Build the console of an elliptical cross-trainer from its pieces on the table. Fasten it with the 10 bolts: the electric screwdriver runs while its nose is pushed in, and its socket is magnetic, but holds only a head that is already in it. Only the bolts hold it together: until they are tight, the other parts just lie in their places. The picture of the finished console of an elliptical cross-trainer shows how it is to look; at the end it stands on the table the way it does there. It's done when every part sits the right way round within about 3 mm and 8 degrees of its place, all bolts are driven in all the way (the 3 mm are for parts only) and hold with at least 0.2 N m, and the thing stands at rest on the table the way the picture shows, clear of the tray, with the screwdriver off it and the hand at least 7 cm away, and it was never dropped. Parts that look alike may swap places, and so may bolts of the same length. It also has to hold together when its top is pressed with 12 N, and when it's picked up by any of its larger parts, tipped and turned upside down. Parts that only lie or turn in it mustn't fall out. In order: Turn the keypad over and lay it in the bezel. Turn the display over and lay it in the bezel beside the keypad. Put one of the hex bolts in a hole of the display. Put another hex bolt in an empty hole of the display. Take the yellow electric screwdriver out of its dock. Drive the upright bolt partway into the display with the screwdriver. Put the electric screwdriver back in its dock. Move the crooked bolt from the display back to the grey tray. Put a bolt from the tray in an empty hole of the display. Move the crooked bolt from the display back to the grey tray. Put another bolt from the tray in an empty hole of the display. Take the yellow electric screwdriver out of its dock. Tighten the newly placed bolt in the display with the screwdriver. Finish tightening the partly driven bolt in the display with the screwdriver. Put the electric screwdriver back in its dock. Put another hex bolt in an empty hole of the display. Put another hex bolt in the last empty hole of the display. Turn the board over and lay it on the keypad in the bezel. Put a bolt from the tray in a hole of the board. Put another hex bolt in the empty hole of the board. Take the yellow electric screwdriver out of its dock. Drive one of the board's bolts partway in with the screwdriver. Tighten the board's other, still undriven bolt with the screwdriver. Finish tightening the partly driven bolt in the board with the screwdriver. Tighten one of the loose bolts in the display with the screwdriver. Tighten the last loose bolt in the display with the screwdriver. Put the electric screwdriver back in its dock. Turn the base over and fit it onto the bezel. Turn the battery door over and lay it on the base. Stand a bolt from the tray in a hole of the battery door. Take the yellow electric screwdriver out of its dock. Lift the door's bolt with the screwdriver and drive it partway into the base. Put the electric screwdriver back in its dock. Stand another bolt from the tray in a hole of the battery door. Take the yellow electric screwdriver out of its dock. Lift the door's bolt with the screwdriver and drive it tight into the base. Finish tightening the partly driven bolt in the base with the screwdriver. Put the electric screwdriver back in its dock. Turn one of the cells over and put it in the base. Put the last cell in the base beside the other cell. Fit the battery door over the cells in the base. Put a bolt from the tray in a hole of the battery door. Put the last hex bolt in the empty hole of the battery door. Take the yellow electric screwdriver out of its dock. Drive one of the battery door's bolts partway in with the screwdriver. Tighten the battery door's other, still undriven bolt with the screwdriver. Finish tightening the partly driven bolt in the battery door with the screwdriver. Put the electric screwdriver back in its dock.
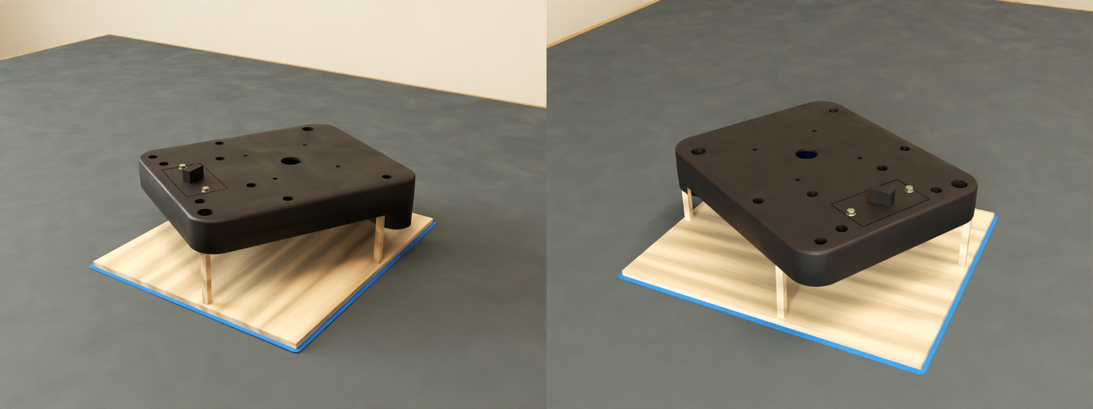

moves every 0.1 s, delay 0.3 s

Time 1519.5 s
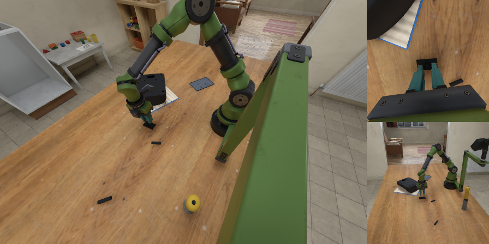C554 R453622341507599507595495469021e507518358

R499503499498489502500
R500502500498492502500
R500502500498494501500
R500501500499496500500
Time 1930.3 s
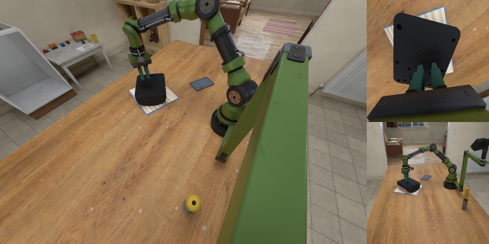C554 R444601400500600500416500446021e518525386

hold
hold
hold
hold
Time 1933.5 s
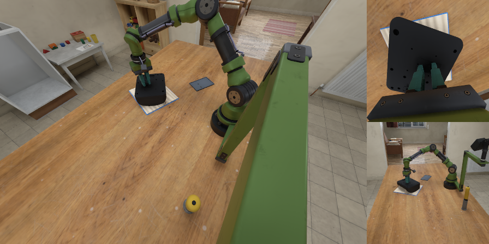C554 R445608396500600500419500441021e518526387

hold
R500500500500500500479
hold
hold
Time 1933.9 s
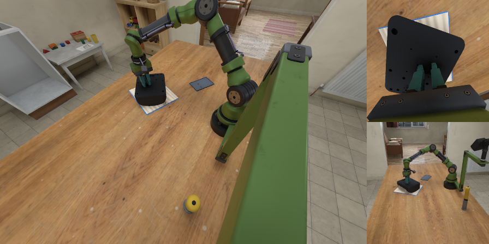C554 R444609396500600500419500441021e518526387

hold
hold
hold
hold
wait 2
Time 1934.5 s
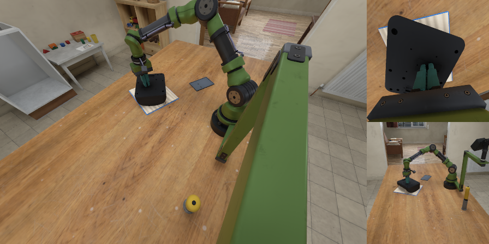C554 R444609396500600500419500441006e518526387

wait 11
R501498500
R501489501
R501482506
R501486525501499501500
R503494544502499501500
R504498549502499502500
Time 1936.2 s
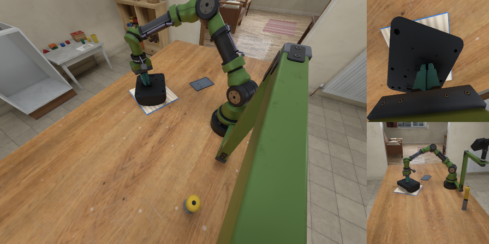C554 R445606396500600500419500441006e518526387

R504500544502499502500
R503505529502500501500
R501510515
R499511506
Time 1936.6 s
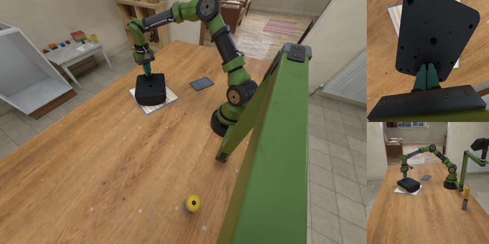C554 R446603414497600503420499440006e520527390

R499509501
R499506499
R500505499
hold
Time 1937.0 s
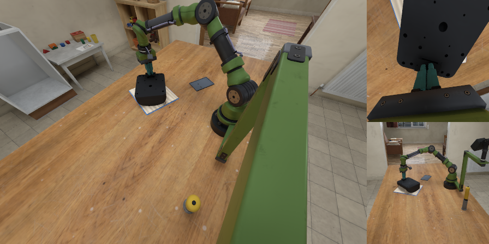C554 R446607420497600504420500440006e519530393

hold
hold
hold
hold
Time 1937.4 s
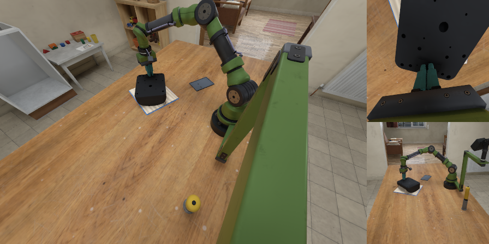C554 R446609420497600504420500440006e519531393

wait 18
R499501500
R499502499
R499502499
R500502499e502502503
hold
R501501501
R500500500
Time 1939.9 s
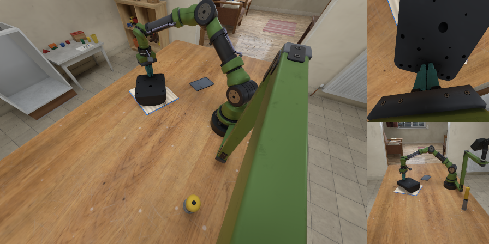C554 R446609420497600504420500440006e519531393

R500500499
hold
hold
R500500499499500499500
R500500499498500499500
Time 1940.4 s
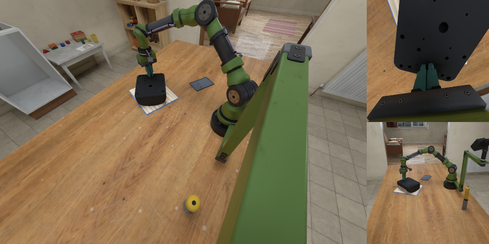C554 R446610419497600504420500440006e519532394

R500501499498500498500
R500501499497500498500
R499501500
R499502500
